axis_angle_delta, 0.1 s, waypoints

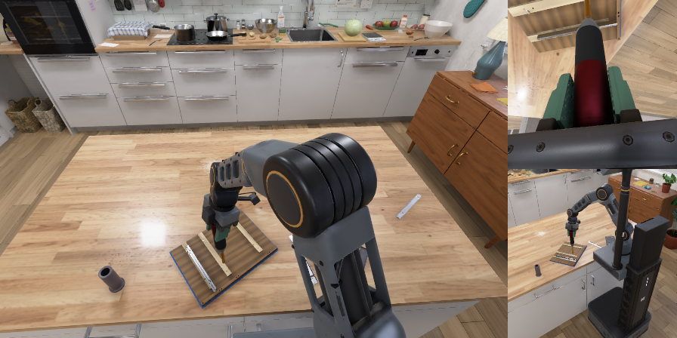R 421 236 231, -14 21 -97, -83 -56 0, 35. Base. Camera 23 161 829, 73 -5 -68, -7 -100 0

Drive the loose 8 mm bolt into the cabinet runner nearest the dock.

position: -0.5 0.6 -0.4; gripper: 0.0
base: 0.0 0.0 0.0
